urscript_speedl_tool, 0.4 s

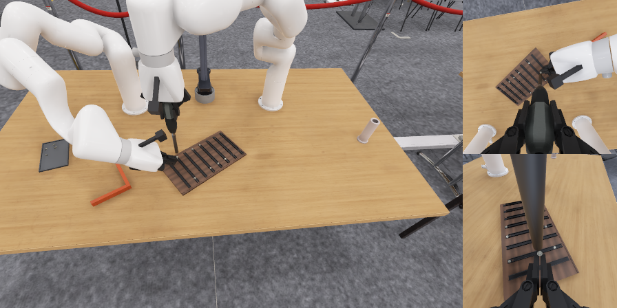R -176 650 508, 72 61 32, 40 1 -92, 2. L -151 439 520, 1 100 0, -100 1 3, 30. Camera 1514, 4 77 64, 100 -6 0

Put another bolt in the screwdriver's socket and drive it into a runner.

speedl(in_tool([0.007, -0.001, 0.003, 0.00, 0.00, 0.00]), a=5) # right
rq_move(255) # right
speedl(in_tool([0.000, 0.000, 0.000, 0.00, 0.00, 0.00]), a=5) # left
rq_move(255) # left
